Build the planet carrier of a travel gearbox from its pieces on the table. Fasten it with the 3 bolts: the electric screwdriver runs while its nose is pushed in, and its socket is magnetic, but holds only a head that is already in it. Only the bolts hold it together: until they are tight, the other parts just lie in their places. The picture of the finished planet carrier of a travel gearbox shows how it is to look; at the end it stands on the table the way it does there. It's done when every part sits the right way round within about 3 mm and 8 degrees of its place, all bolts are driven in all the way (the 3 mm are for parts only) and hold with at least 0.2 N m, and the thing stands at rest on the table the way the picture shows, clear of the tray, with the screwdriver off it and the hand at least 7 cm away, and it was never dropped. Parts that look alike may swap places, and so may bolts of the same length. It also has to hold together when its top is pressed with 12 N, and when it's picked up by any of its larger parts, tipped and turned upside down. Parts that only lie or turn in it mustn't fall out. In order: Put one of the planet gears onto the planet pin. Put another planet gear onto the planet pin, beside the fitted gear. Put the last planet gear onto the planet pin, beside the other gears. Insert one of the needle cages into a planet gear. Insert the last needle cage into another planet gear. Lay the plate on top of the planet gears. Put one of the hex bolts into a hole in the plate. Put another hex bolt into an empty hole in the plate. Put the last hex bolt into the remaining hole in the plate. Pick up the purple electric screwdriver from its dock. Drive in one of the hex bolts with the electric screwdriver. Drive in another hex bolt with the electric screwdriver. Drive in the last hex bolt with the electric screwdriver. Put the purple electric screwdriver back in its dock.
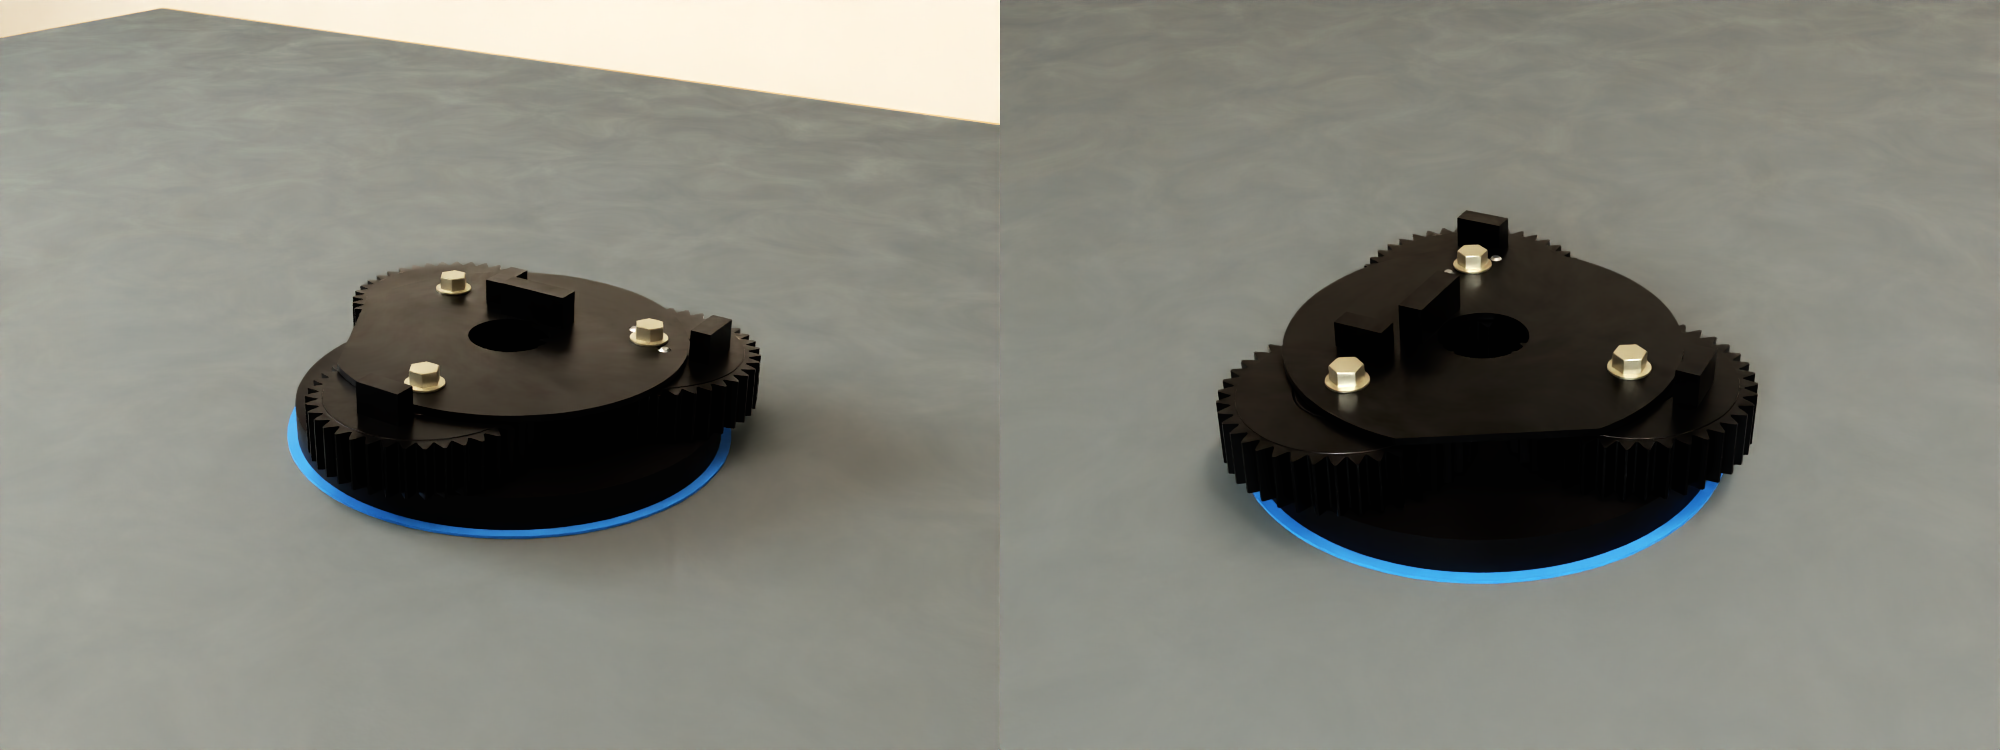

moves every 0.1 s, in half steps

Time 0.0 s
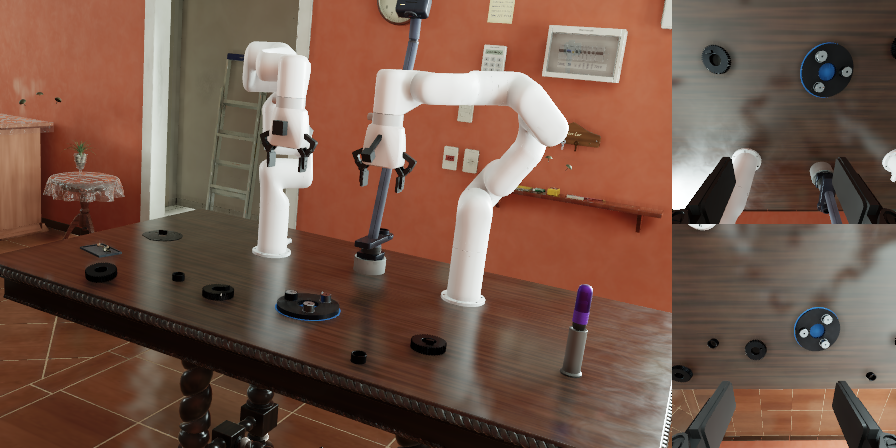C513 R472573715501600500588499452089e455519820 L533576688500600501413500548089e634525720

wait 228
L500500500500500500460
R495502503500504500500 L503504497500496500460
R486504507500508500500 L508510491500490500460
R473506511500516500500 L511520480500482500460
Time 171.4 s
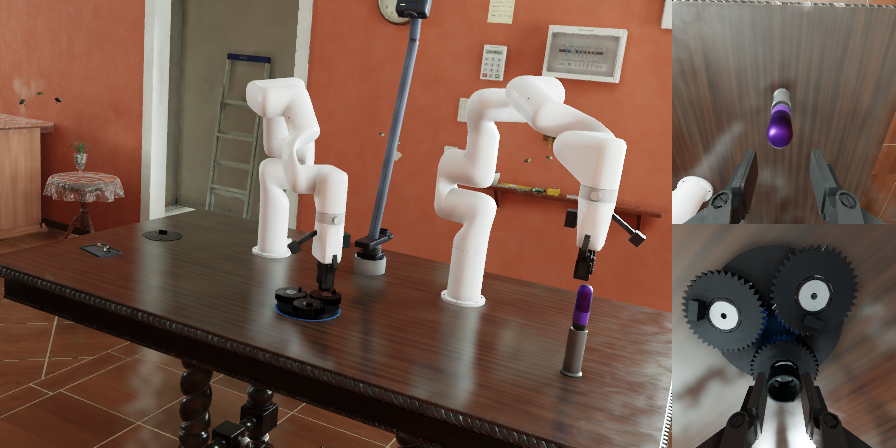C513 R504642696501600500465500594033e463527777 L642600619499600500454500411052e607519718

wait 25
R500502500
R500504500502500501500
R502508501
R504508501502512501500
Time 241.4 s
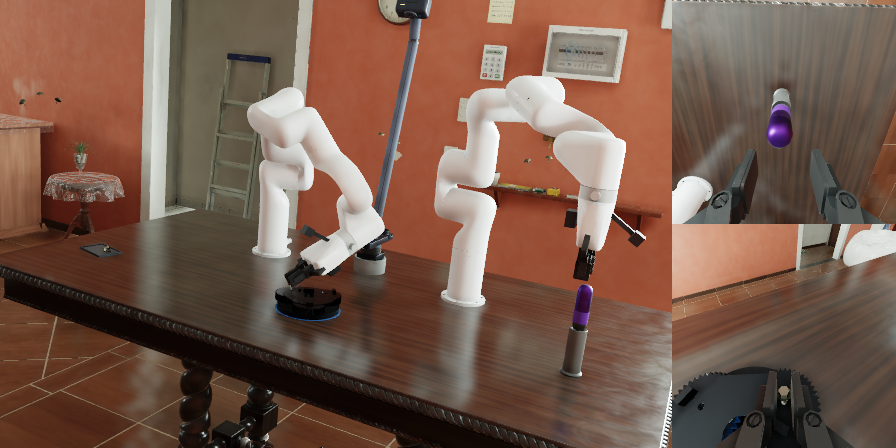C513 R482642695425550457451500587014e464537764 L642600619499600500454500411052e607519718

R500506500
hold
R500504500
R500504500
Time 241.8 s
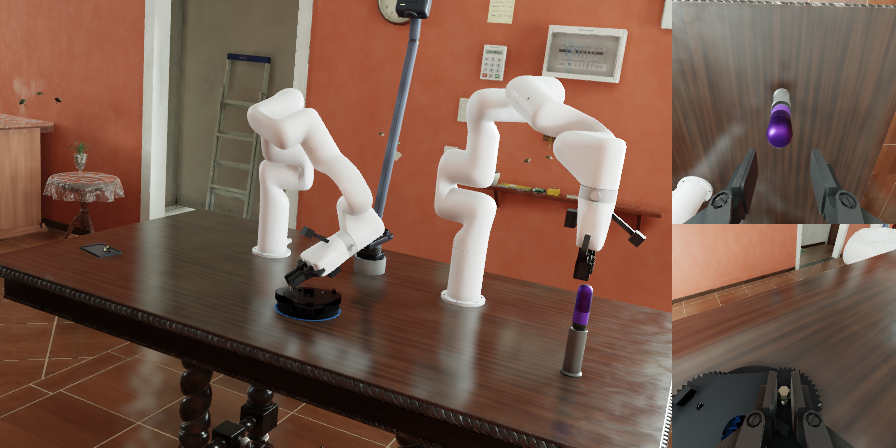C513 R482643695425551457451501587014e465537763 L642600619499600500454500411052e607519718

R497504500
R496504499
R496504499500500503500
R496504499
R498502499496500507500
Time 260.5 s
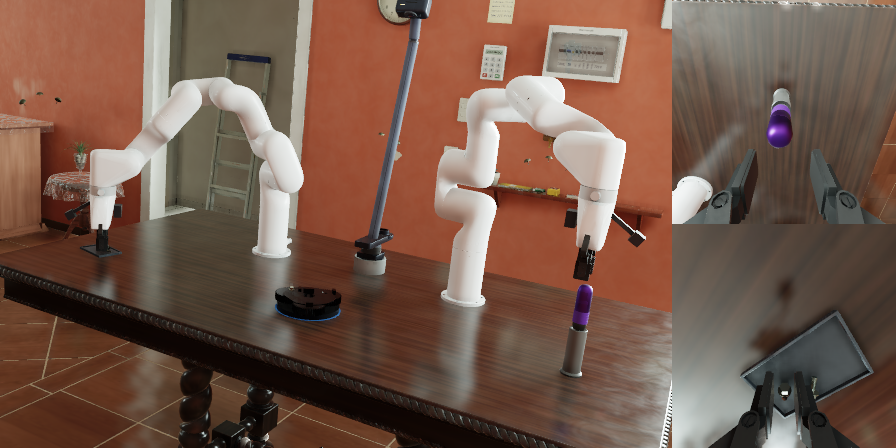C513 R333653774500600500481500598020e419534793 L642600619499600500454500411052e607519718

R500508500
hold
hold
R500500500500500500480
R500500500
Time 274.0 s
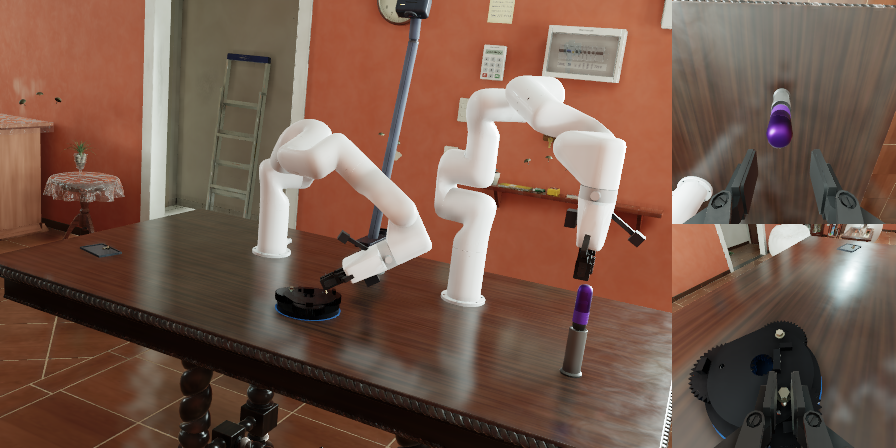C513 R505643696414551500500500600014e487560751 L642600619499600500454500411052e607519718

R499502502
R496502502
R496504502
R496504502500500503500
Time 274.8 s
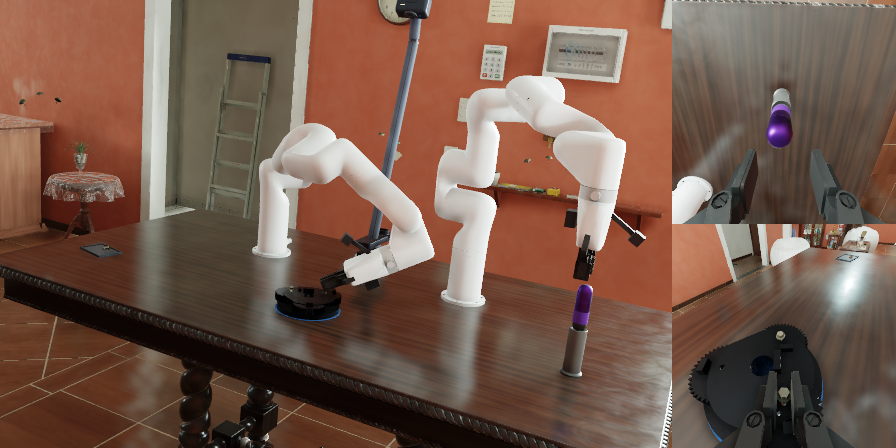C513 R505643696410543499500501600014e490563751 L642600619499600500454500411052e607519718

R502502501500502516500
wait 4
R499500502502500501500
hold
hold
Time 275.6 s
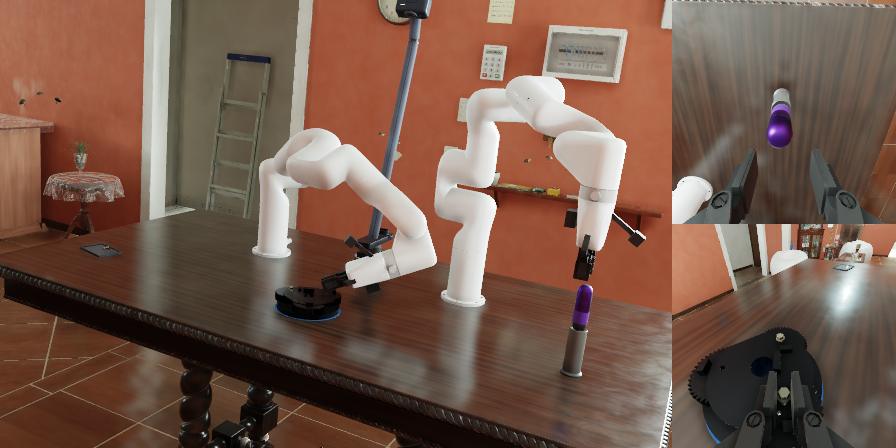C513 R505644696408539500500501600014e494567751 L642600619499600500454500411052e607519718

hold
R499502502
R497504500
R498506499
R498506499502500501515
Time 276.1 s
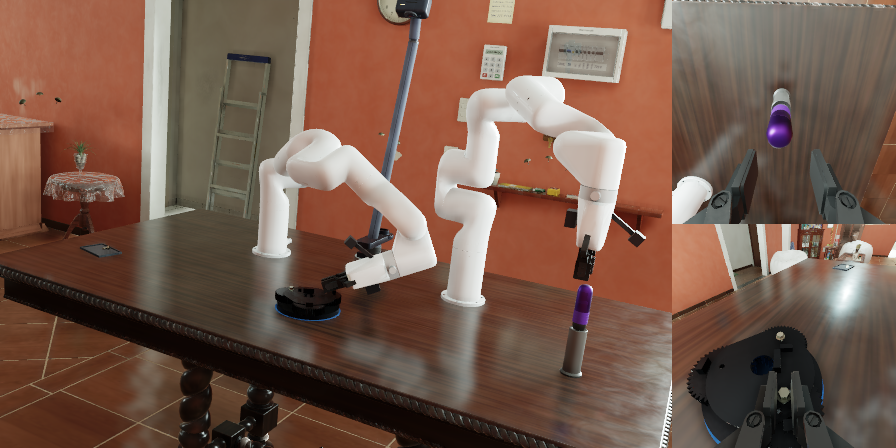C513 R506645696408539500500500600014e494567751 L642600619499600500454500411052e607519718

R498506499499500502506
hold
R498500499500500500500
hold
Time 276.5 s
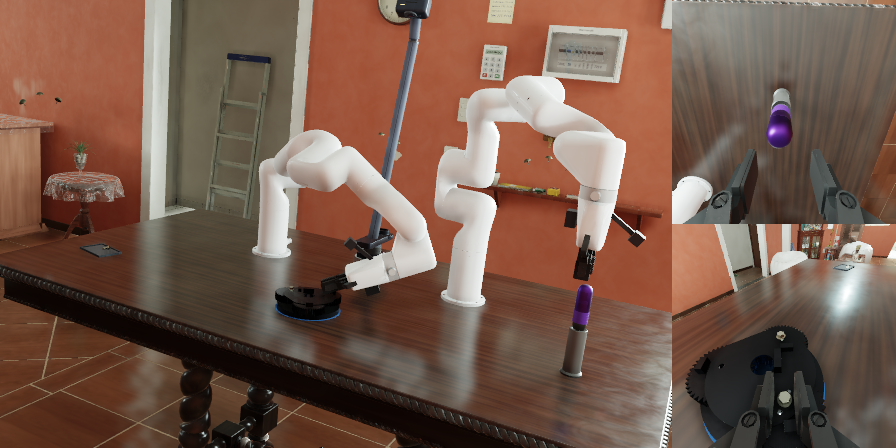C513 R505645696408538500500501600020e494568751 L642600619499600500454500411052e607519718

hold
hold
hold
hold
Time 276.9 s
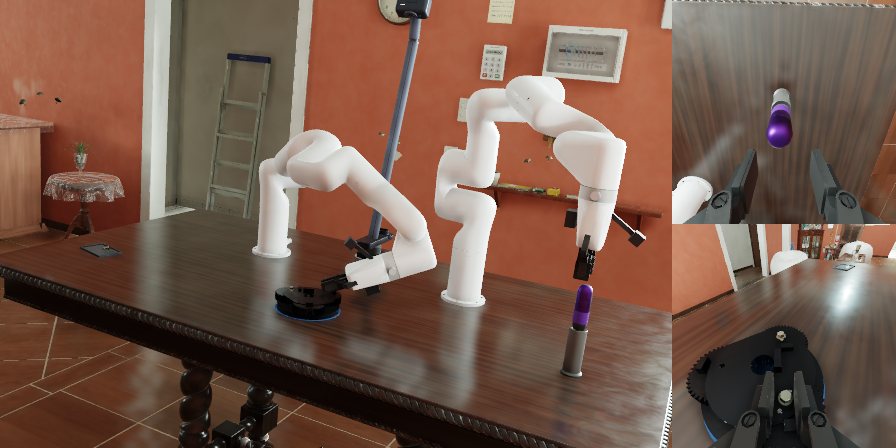C513 R505645696408538500500501600020e494568751 L642600619499600500454500411052e607519718

hold
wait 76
R499492502501500496500
R499480502500500490500e476474498
R501462498500500482500
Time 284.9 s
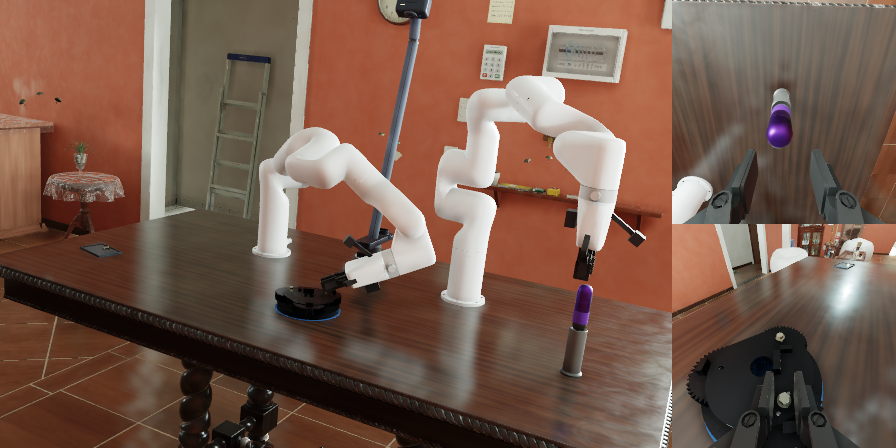C513 R505643696409541500500500600020e492565751 L642600619499600500454500411052e607519718

R500454500500498474500
R491442505502494466500
R477442512503488461500
R458446520504478464500
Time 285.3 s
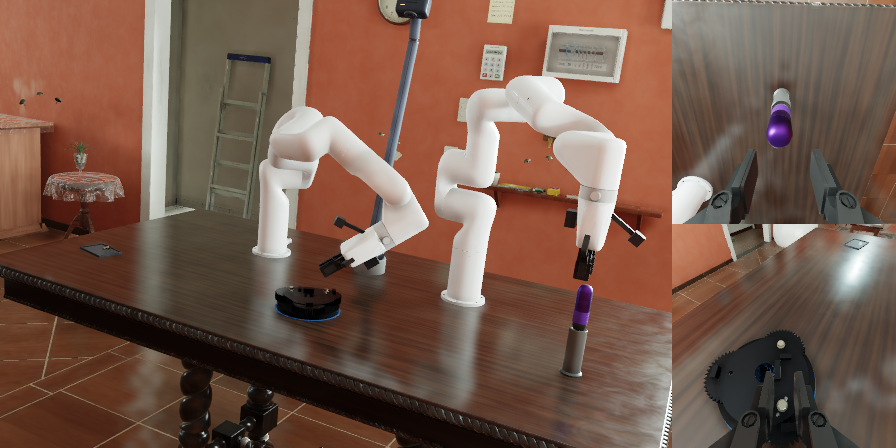C513 R503632697420560496495500600020e478547756 L642600619499600500454500411052e607520718

R442456530504468467500e395386592
R425468537506460471500
R414472538508454475500
R413482545512452476500
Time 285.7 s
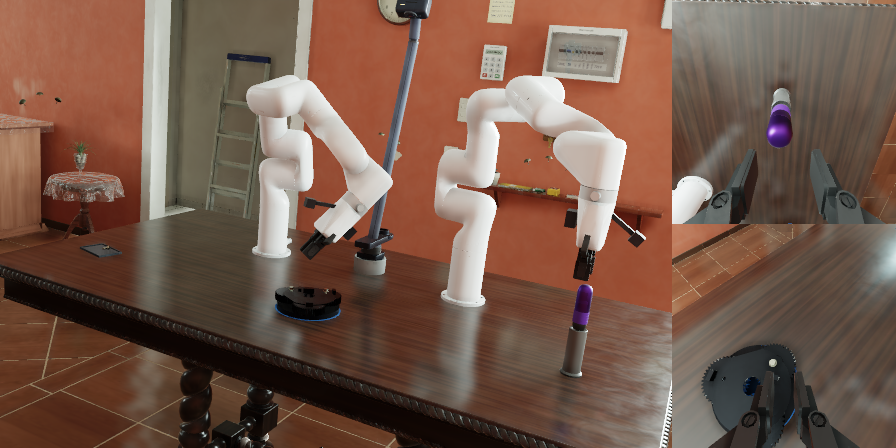C513 R491624703436574480472501596020e461524783 L642600619499600501454500411052e607520718

R409488547515452479500e585458736
R407484543515450479500
R408472536512452476500
R409468539513450477500
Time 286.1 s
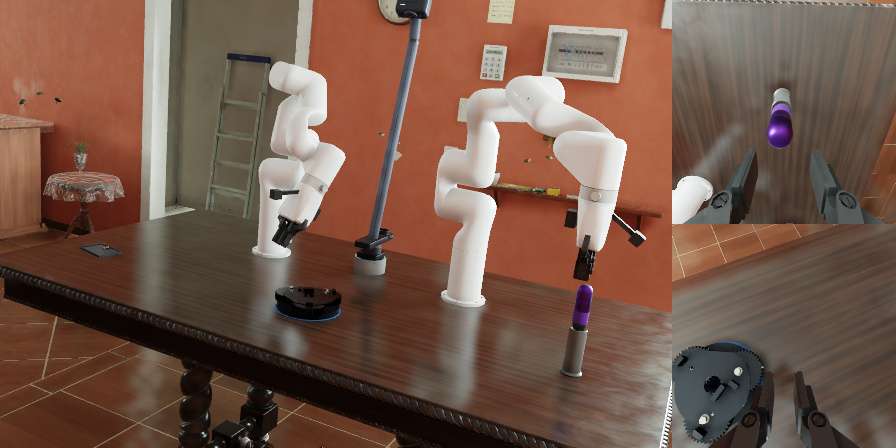C513 R470620714460586468436499577020e475521825 L642600619499600501454500411052e607520718

R410472543517450480500
R408478546520448482500
R409484547520448485500
R411490548520448488500
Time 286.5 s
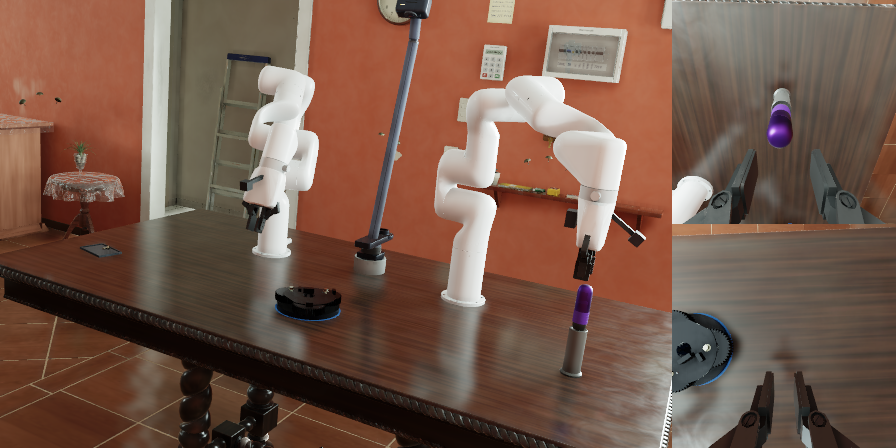C513 R453616722480593468415500552020e466524842 L642600619499600501454500411052e607520718

R409492547520448491500
R405496549519448495500
R404496548518450497500e468504507
R401500548517450498500
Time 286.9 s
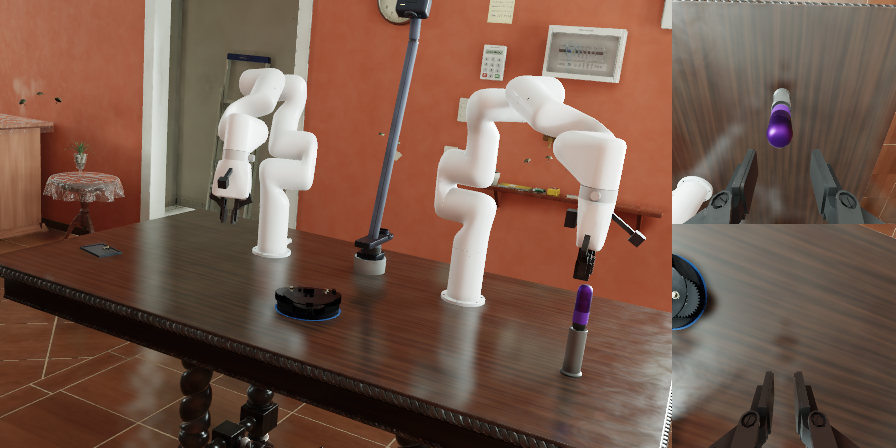C513 R431614734498597477401501511020e459526847 L642600619499600500454500411052e607520718

R405504546517448501500
R401506548516448503500
R402508549513448503500
R403512552512450505500
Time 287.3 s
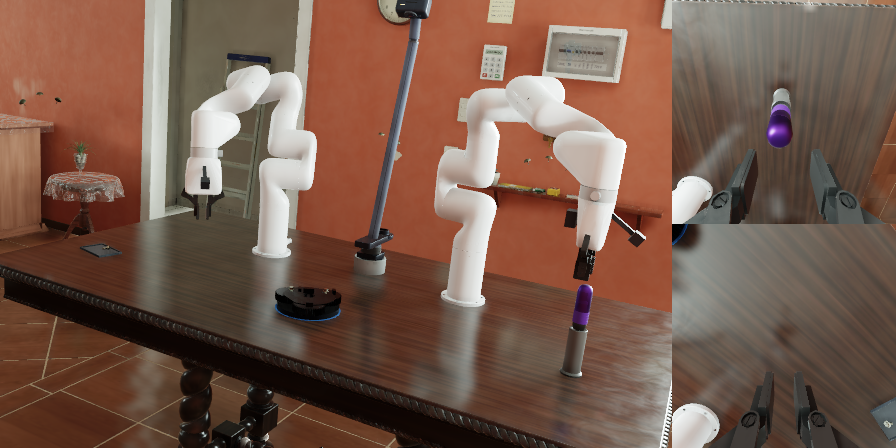C513 R411615745504599487404501473020e454525844 L642600619499600500454500411052e607519718

R405516549511450506500
R406520547508448506500
R406524547506450505500e475494474
R406526547505452504500
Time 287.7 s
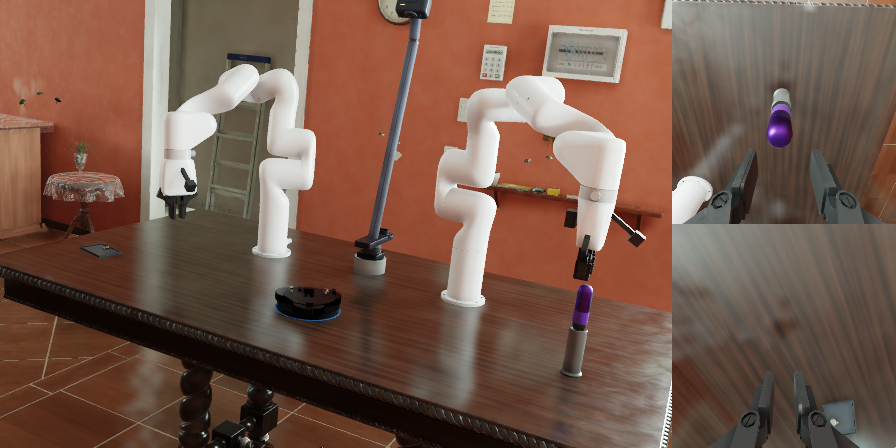C513 R391619755505600494420500440020e450524839 L642600619499600500454500411052e607519718

R408530546505450504500
R410530543502450504500
R410532543502452504500e471494453
R406534544502452504500
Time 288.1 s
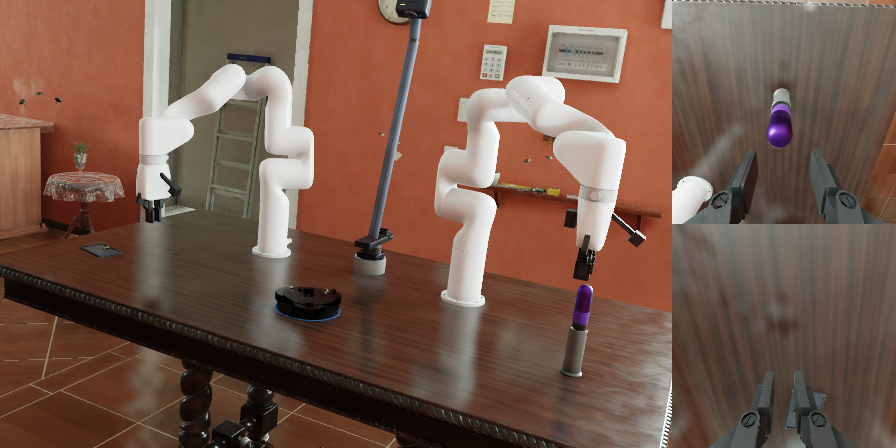C513 R372626766504600498447500415020e444522830 L642600619499600500454500411052e607519718

R406534544499450504500e449510476
R405532546499450504500
R411532545499454504500
R418530533501454506500
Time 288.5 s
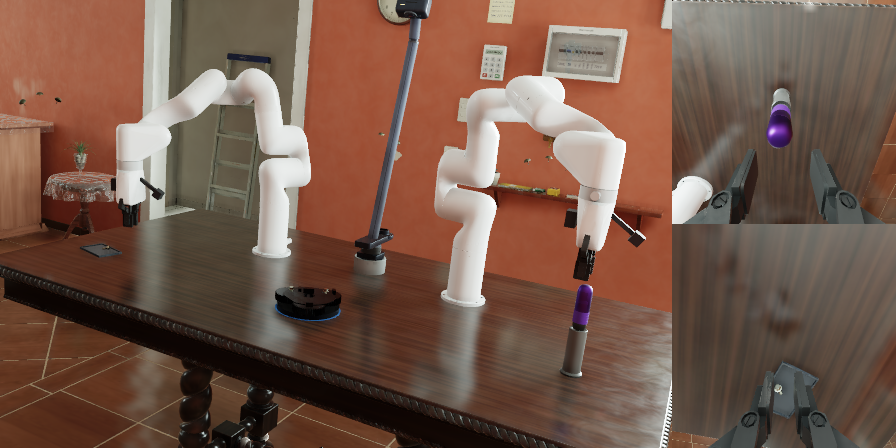C513 R352633775503600499481499402020e430527831 L642600619499600500454500411052e607520718

R421534536501460506500
R440538526500468503500
R459540518500478503500
R478534505500486503500
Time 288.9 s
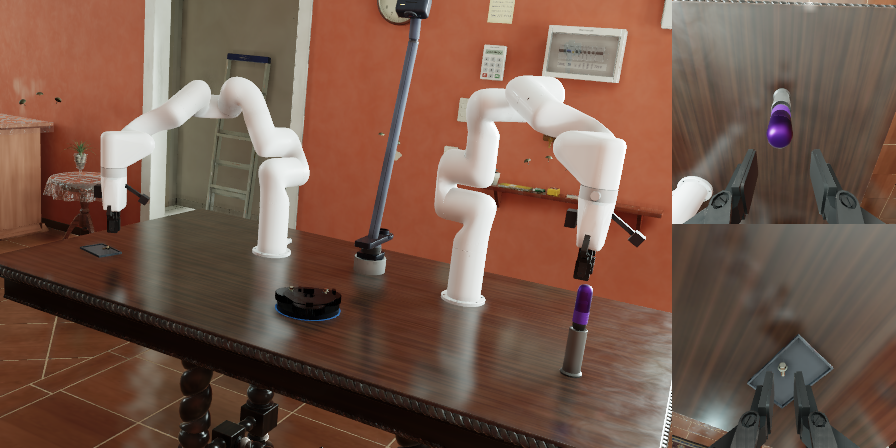C513 R339641782501600499505499400020e418536837 L642600619499600500454500411052e607520718

R492528501
R499518494
R501512498500500500500
hold
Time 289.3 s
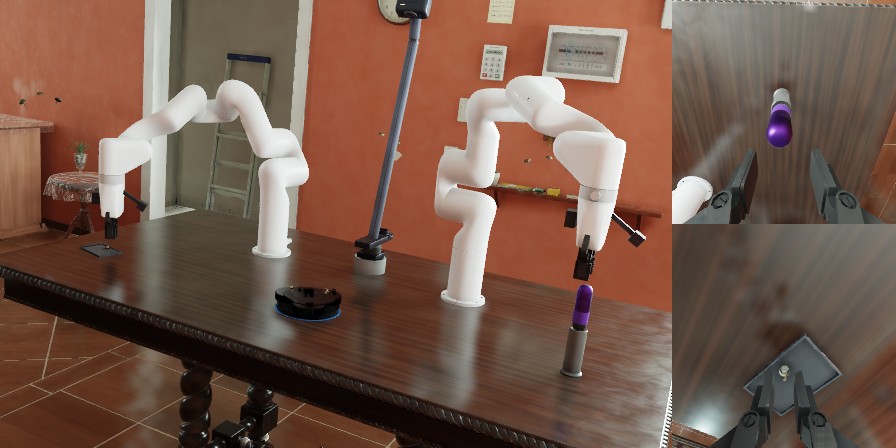C513 R338646782501600500507500400020e416538838 L642600619499600500454500411052e607519718

R501502498
hold
hold
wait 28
R500504500e499496494
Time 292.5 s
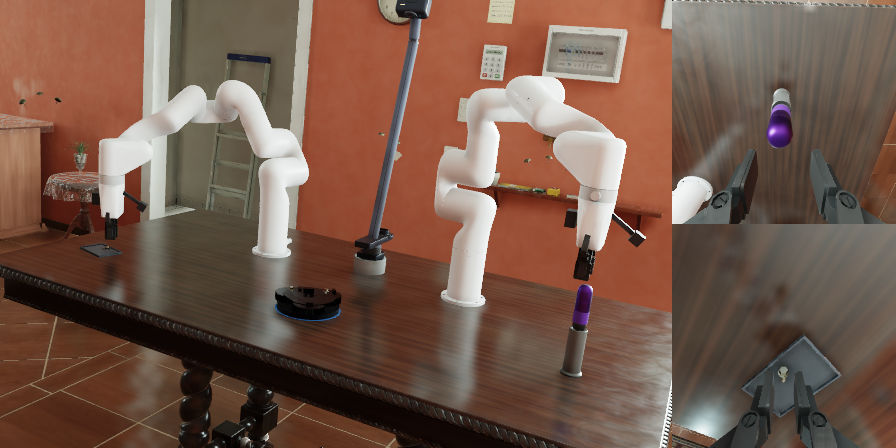C513 R338646782501600499508499400020e416538838 L642600619499600500454500411052e607519718

R499512502
R499522502
R497532503500502500500
R500532500
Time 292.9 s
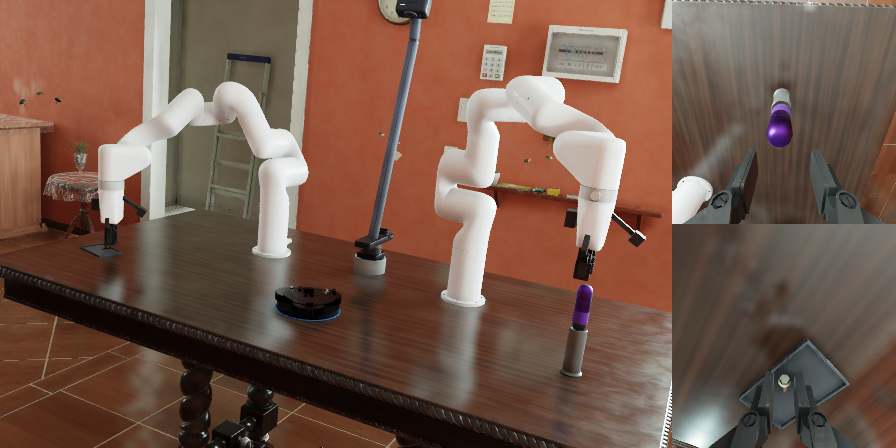C513 R337650782501600499507499400020e414540838 L642600619499600500454500411052e607519718

R500526500
R500516500
R500512500
hold
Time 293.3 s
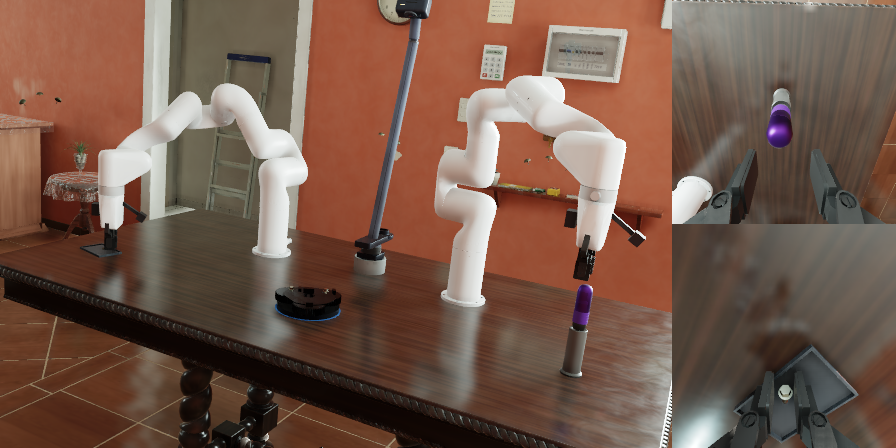C513 R337654783501600500507499400020e412542838 L642600619499600500454500411052e607519718

hold
R501502498500500500480
hold
hold
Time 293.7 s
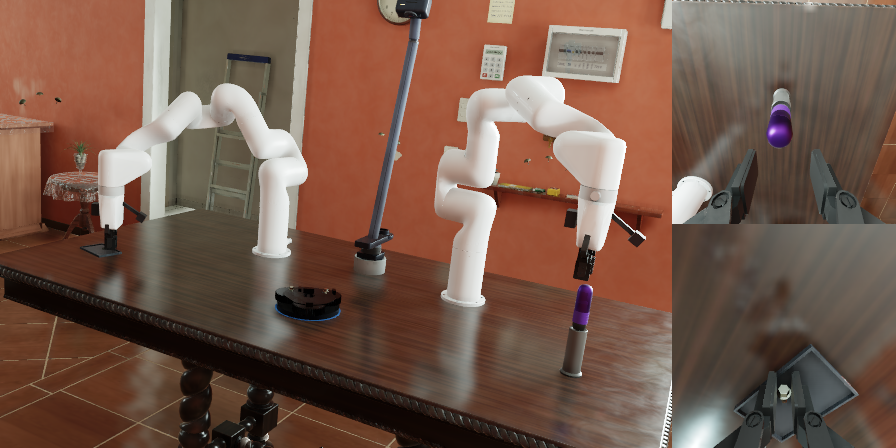C513 R337654782501600500507500400014e412542838 L642600619499600500454500411052e607519718

hold
hold
hold
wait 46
R500498500
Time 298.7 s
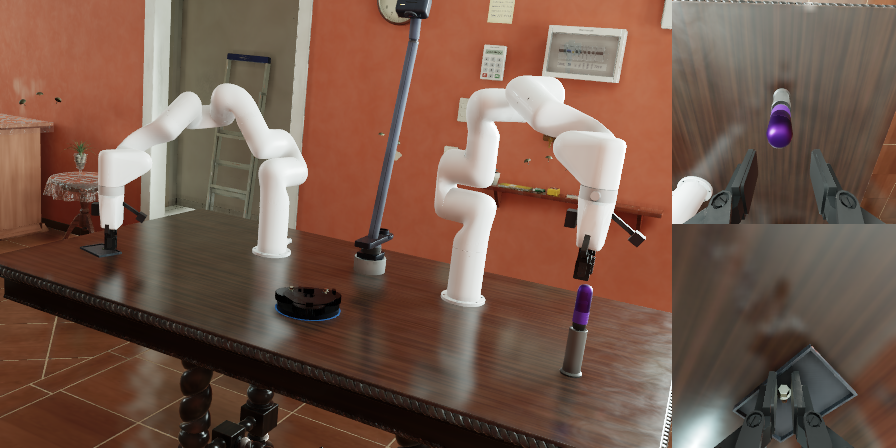C513 R337654782501600500507500400014e412542838 L642600619499600500454500411052e607519718

R500488500
R501470498
R503446497
R511432493500502500500e537464489
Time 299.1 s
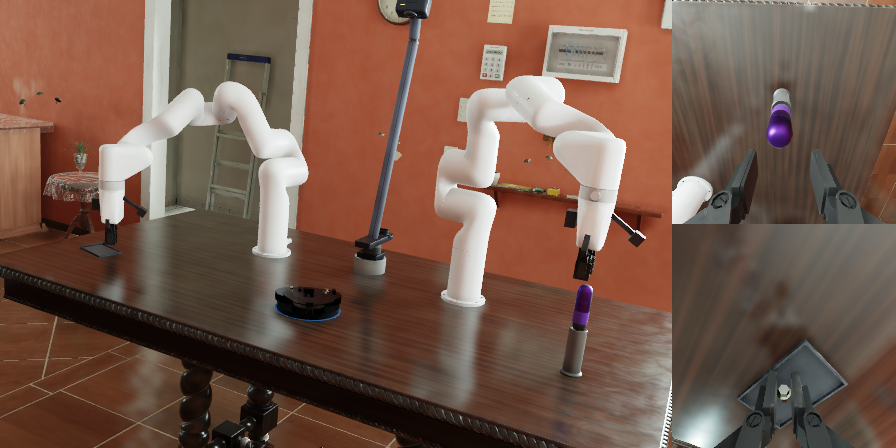C513 R338648782500600499507499400014e415539838 L642600619499600500454500411052e607519718

R528424485501504498500
R548426470500504497500
R563438458500506497500
R576452452500508497500
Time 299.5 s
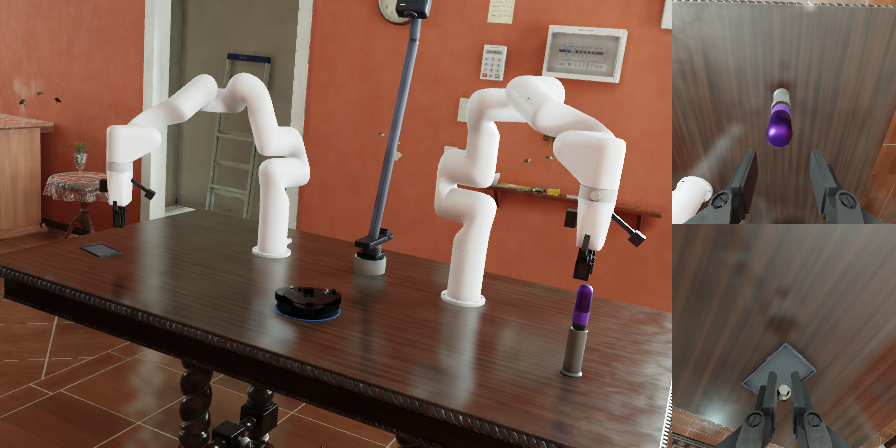C513 R347633776501600499503499400014e426530834 L642600619499600500454500411052e607519718

R586460444501510496500e561462467
R590466442499510494500
R590468442499510494500
R590470445499510494500
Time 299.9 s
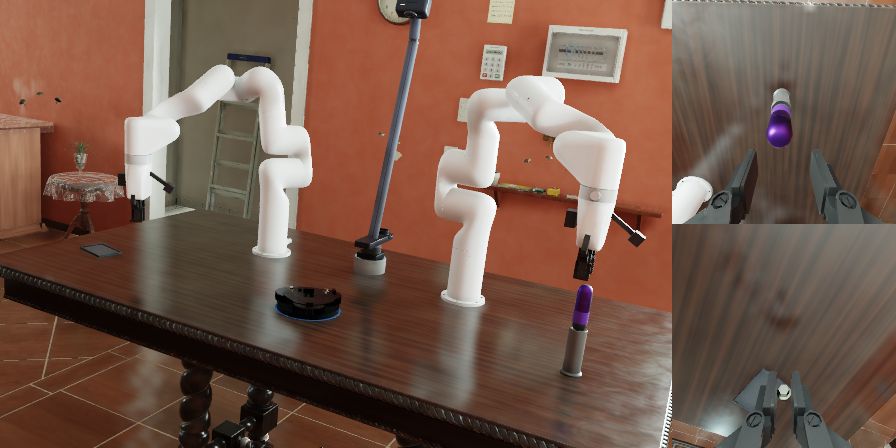C513 R362626765503600499497499400014e438523828 L642600619499600500454500411052e607519718

R590470442501510496500
R587470442501510496500
R589472439499508494500
R587476442498510493500
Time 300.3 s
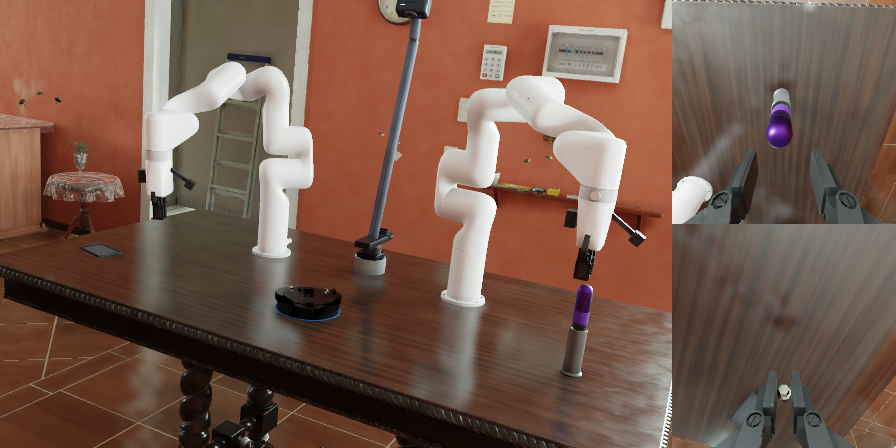C513 R383619751506600499489500401014e443522831 L642600619499600500454500411052e607519718

R591478440498510493500
R591482440498510490500
R589484439499510489500
R593486437497510487500e494498482
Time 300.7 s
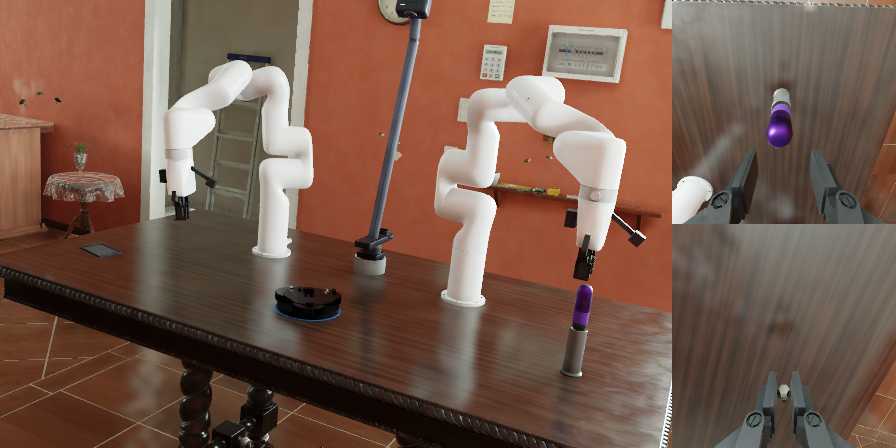C513 R403615738512599498481500402014e443522830 L642600619499600500454500411052e607519718

R591492440497508487500
R590498442496510486500
R591500440496510483500
R588502440494510482500
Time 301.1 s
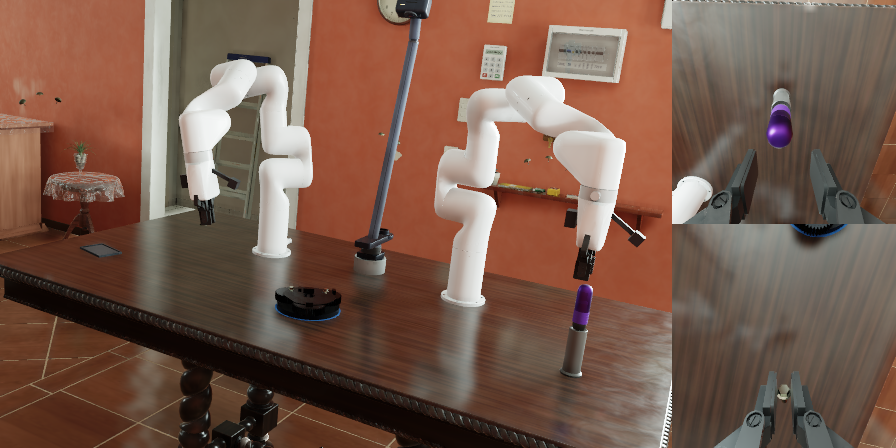C513 R422614725521598495475500403014e443521824 L642600619499600500454500411052e607519718

R593506437494510482500
R593510437492510481500
R592512436492510478500
R588516435491510477500
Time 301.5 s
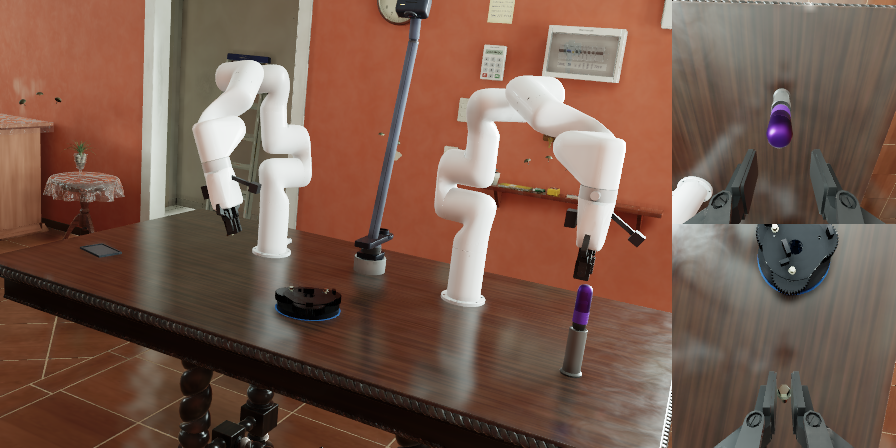C513 R440616713532594490469500405014e447519814 L642600619499600500454500411052e607519718

R586518436491510477500
R588520438489512475500
R591522437489510475500
R585524441488510477500
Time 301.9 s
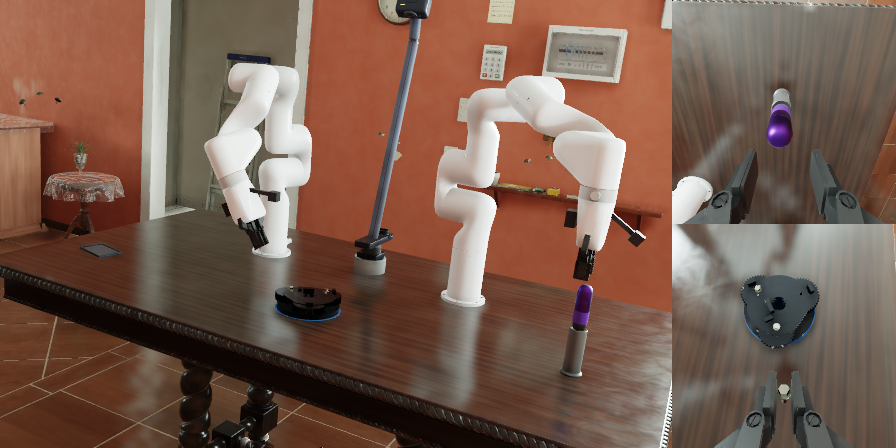C513 R461620698548585481461501408014e457519801 L642600619499600500454500411052e607519718

R592524439486510476500
R589526439486512476500e568520442
R588524438486512476500
R587526442486510476500
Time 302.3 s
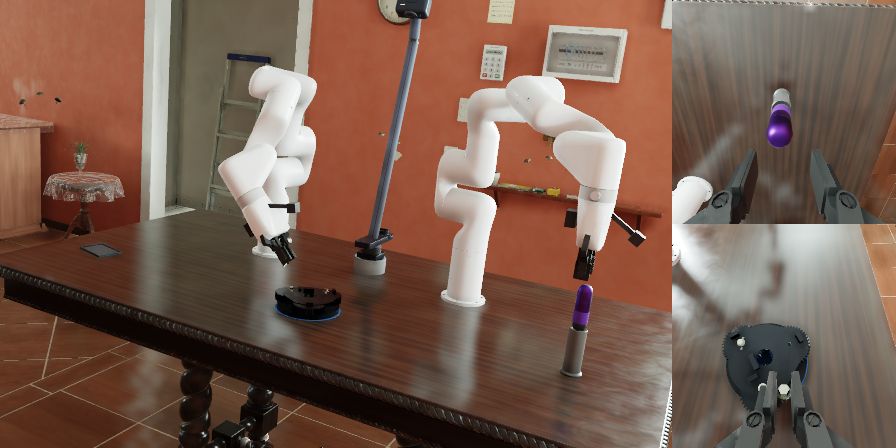C513 R480625685560574470455501411014e471523788 L642600619499600500454500411052e607519718

R576532449485510477500
R556540461485508477500
R533546476486506476500
R514546486487504479500
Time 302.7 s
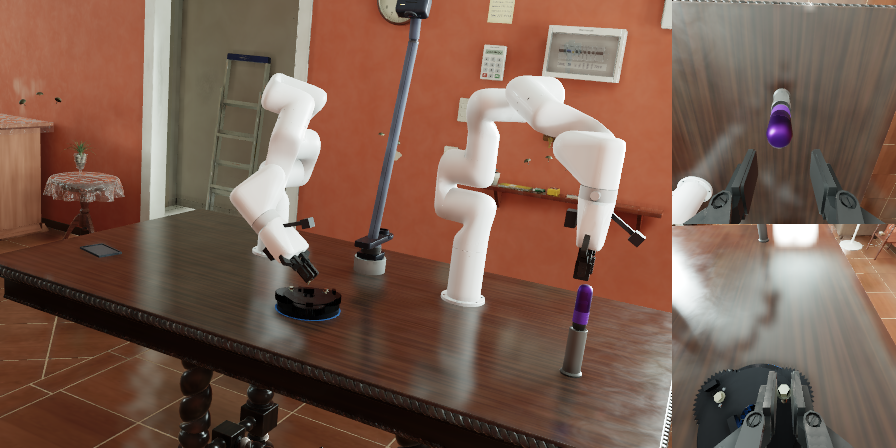C513 R494633677570560461451501413014e478530777 L642600619499600500454500411052e607519718

R501536493490502484500
R498526496493500489500e510520475
R494514498
R497508500497500497500
